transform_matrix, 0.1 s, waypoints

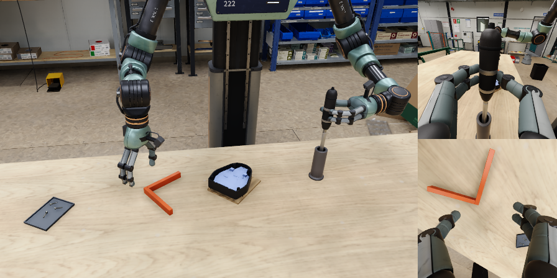R 426 -372 101, 5 -4 -100, 82 -57 6, 94, tips 0 -58 146, 12 53 147, -12 53 147. L 385 183 231, 19 -98 -1, -98 -19 0, 24, tips 0 22 145, 12 -19 146, -12 -20 146. Base. Camera 1281 -291 720, -85 11 -52, 13 99 0
right matrix: 0.571 0.819 0.050 0.426 0.821 -0.570 -0.041 -0.372 -0.005 0.064 -0.998 0.101; gripper: 0.094; thumb: 0.000 -0.058 0.146; index: 0.012 0.053 0.147; middle: -0.012 0.053 0.147
left matrix: 0.002 -0.982 0.186 0.385 -0.010 -0.186 -0.982 0.183 1.000 0.000 -0.010 0.231; gripper: 0.024; thumb: 0.000 0.022 0.145; index: 0.012 -0.019 0.146; middle: -0.012 -0.020 0.146
base: 0.000 0.000 0.000

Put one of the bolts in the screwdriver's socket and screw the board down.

right matrix: 0.530 0.848 0.020 0.441 0.848 -0.530 -0.017 -0.415 -0.004 0.026 -1.000 0.101; gripper: 0.077; thumb: 0.000 -0.051 0.145; index: 0.012 0.041 0.143; middle: -0.012 0.041 0.143
left matrix: -0.002 -0.982 0.187 0.385 -0.008 -0.187 -0.982 0.183 1.000 -0.004 -0.008 0.261; gripper: 0.011; thumb: 0.000 -0.005 0.131; index: 0.012 0.002 0.138; middle: -0.012 0.003 0.136
